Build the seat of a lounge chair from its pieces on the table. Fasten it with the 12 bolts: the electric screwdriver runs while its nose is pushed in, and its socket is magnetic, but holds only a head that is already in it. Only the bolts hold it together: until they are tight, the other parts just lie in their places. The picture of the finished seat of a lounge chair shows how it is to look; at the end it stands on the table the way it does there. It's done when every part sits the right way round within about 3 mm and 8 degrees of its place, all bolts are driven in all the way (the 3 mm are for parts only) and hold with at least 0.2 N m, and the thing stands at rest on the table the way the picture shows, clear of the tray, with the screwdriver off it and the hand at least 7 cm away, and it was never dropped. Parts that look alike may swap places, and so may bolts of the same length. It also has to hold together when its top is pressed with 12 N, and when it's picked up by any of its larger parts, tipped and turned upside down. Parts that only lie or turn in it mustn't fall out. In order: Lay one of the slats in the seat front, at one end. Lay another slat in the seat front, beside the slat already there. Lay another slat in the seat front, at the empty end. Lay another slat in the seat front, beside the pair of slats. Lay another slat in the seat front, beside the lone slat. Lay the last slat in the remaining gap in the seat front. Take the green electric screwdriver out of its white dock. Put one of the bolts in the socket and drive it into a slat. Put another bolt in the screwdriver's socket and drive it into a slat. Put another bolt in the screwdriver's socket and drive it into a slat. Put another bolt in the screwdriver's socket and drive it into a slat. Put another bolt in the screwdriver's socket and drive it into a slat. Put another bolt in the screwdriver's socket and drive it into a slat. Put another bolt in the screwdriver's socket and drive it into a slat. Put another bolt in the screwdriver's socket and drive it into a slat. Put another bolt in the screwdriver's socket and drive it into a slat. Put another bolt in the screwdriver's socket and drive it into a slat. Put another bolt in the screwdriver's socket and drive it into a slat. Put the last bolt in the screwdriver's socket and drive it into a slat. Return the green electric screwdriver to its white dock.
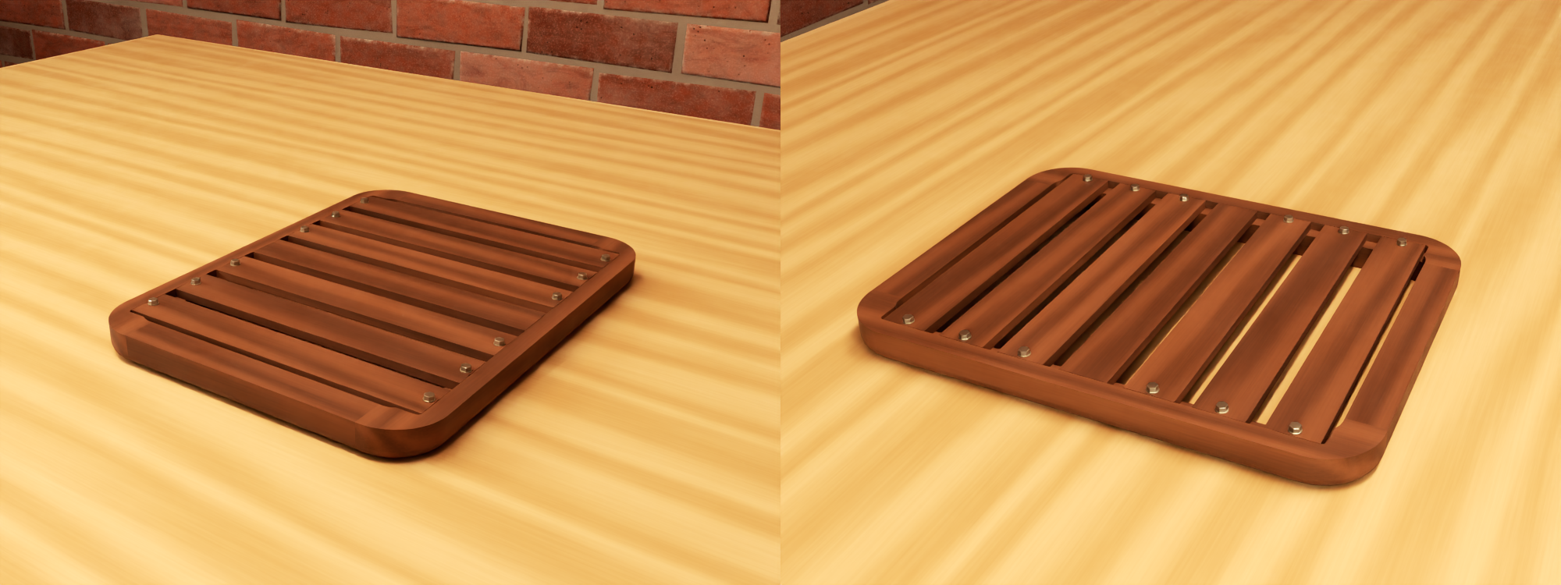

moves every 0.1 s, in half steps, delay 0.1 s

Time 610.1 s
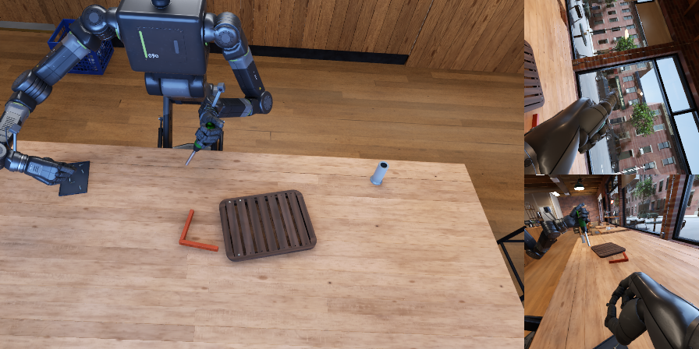C553 R353744440549569553581487442000t517541606i519553608m507545563r490543556l478542551e310714501 L454691439439453436432489573000t566406579i522462573m505465571r489471564l472460573e511752537

R519476504526516488500 L407464518480546494500
R520474506526516488500t502507495 L404466518478548493500
R518476505526516488500i501495498 L403466516480548492500
R516478506526516488500t500503500i501493496 L406462516480548492500
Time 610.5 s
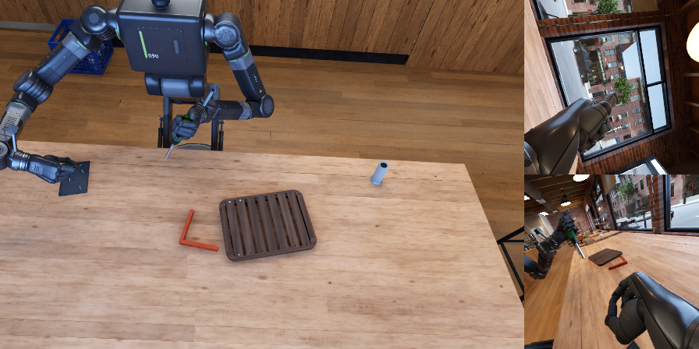C553 R357739441561554558573491432000t518543604i519553609m507545563r490543556l478542551e309715503 L435684444422448466459502591000t566406579i522462573m505465571r489471564l472460573e510750528

R517478508526516488500t500503499 L407460518480546492500
R518476510526516488500t500504499 L408460517480546492500
R521474510526516488500 L408460517480546492500
R524474511526516488500 L407460515478548493500
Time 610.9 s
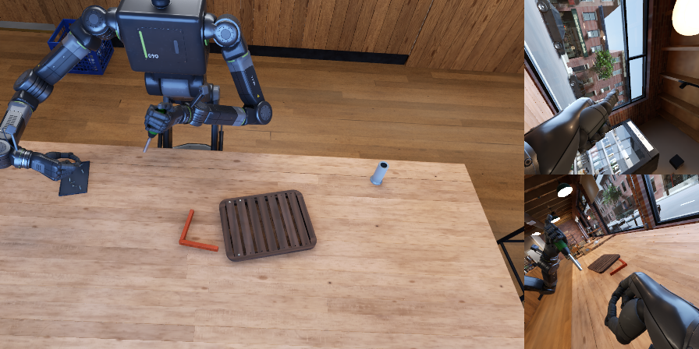C553 R360734442571538559564499423000t518542605i519551608m507545563r490543556l478542551e307717507 L416677449414450499489517598000t566406579i522462573m505465571r489471564l472460573e506747514

R528470510526516488500t501505498 L404458515478548493500
R531466511526516488500i501494497 L399456514480546492500
R542456513526516488500 L397452515480546492500e435456409
R550448515522514490500i501494496 L404454515481544493500
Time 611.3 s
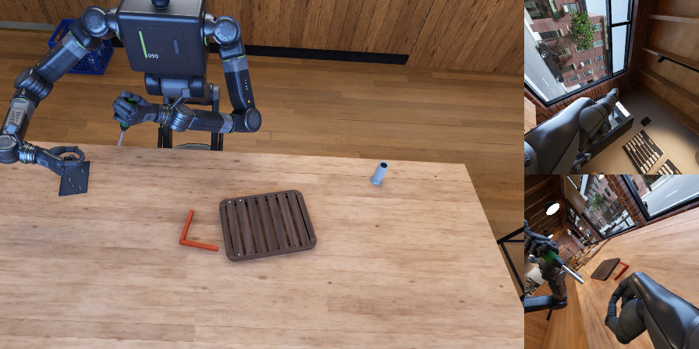C553 R367727444580522556556508417000t518542606i519551608m507545563r490543556l478542551e305718512 L396670454417456533522530593000t566406579i522462573m505465571r489471564l472460573e493742498

R548452514514510493500e485490514 L421460514482538495500
R535466510 L442472510487528494500
R523478506 L468482506491516497500
R517486503 L489490502496506498500
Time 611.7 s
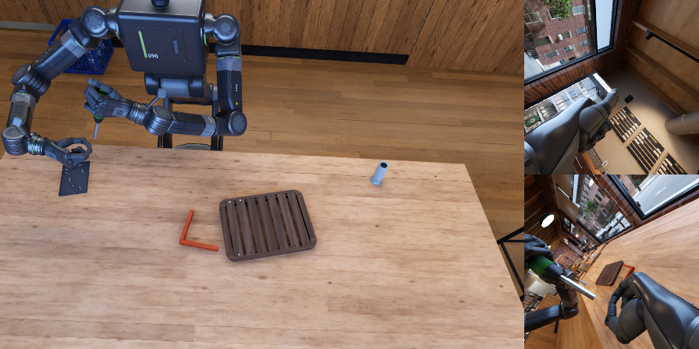C553 R374720445583516554553511416000t518542606i519551608m507545563r490543556l478542551e303716514 L384665457425462554541537583000t566406579i522462573m505465571r489471564l472460573e482736489

R511490502
R507494503
hold
R502496503 L502496503497500499500
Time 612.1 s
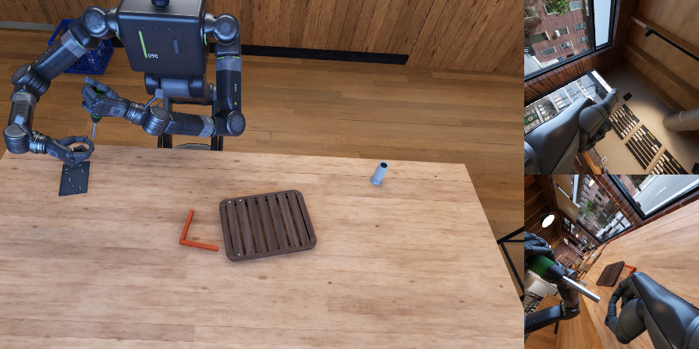C553 R375719446583516554553511416000t518542606i519551608m507545563r490543556l478542551e303716514 L384665457425462554542537583000t566406579i522462573m505465571r489471564l472460573e482736488

hold
hold
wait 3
L501496502499500498500
hold
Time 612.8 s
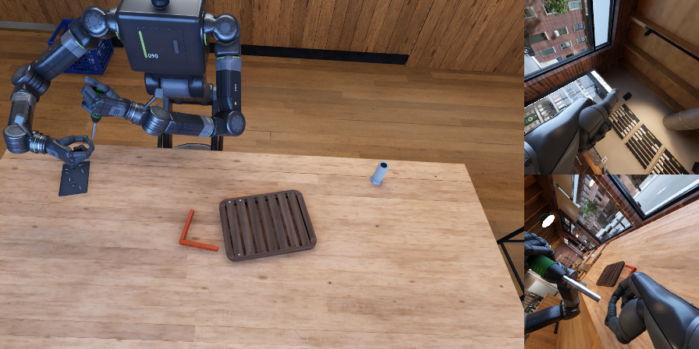C553 R375719446583516554553511416000t518542606i519551608m507545563r490543556l478542551e303716514 L384665457425463555542537583000t566406579i522462573m505465571r489471564l472460573e482735488

hold
L502498503
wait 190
R501498502498498501500
R491506501492492503500t501503498i501497497m500500502r500499501l500499501
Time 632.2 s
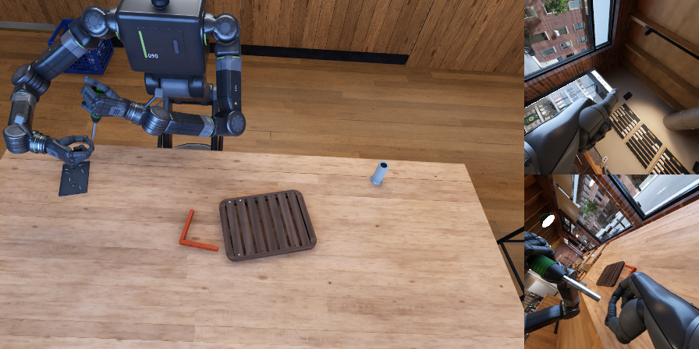C553 R375719446583516554553511416000t518542606i519551608m507545563r490543556l478542551e303716514 L384665457425463555542537583000t566406579i522462573m505465571r489471564l472460573e482735488

R480514499481484508500t500497500i500504499m500499507r500500504l501498505
R469526496471474510500t500492502i499509500m500499506r500498505
R461534499463466512500t500491502m500499508r500498508l501498506
R460540500459462515500t500494501l500499504
